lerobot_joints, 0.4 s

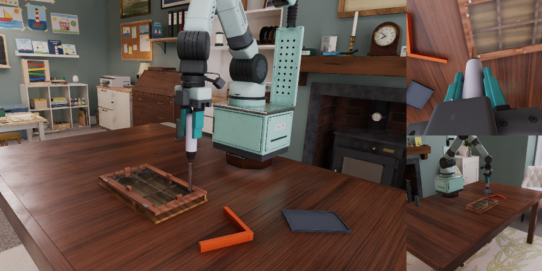R joints -3 34 19 109 -17 39 33, 436 109 214, 0 0 -100, 0 -100 0, 31. Camera 949 649 395, -70 -67 -25, -70 71 3
{"j1.pos": -3.2, "j2.pos": 33.8, "j3.pos": 19.0, "j4.pos": 109.5, "j5.pos": -17.2, "j6.pos": 39.1, "j7.pos": 32.6, "grip.pos": 33}

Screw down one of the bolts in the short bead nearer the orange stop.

{"j1.pos": -3.6, "j2.pos": 33.8, "j3.pos": 18.8, "j4.pos": 110.4, "j5.pos": -17.4, "j6.pos": 38.2, "j7.pos": 33.1, "grip.pos": 0}
